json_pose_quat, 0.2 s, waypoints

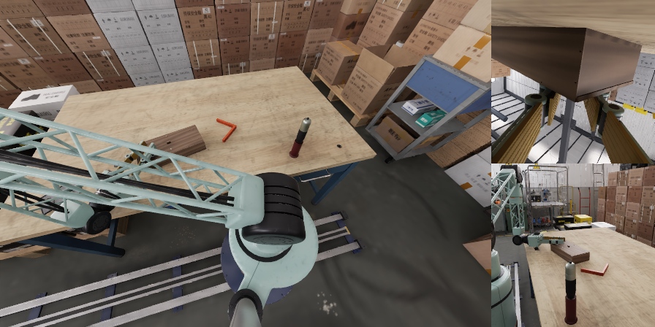R 662 -42 85, 26 -96 3, 96 26 0, 39. Base. Camera 17 148 668, 29 -49 -82, -86 -51 0
{"arm": {"position": [0.662, -0.042, 0.085], "rotation": [0.570, 0.424, 0.553, -0.434], "gripper": 0.039}, "base": [0.000, 0.000, 0.000]}

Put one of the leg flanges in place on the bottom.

{"arm": {"position": [0.662, -0.042, 0.090], "rotation": [0.572, 0.426, 0.554, -0.430], "gripper": 0.046}}
